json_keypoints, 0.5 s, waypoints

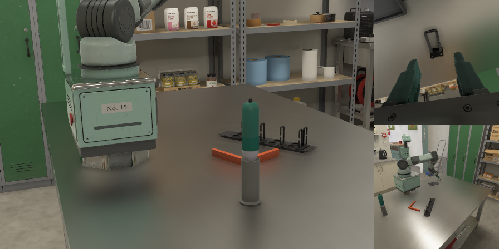R 51 538 61, 19 58 -79, -94 33 2, 50. Camera -204 -1332 449, 29 92 -26, 95 -31 -3
{"arm": {"points": [28.3, 468.9, 156.1, 83.9, 526.5, 60.0, 17.5, 550.0, 61.5]}}

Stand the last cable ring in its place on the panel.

{"arm": {"points": [33.9, 481.0, 116.2, 89.0, 539.1, 20.2, 22.4, 562.0, 21.7]}}
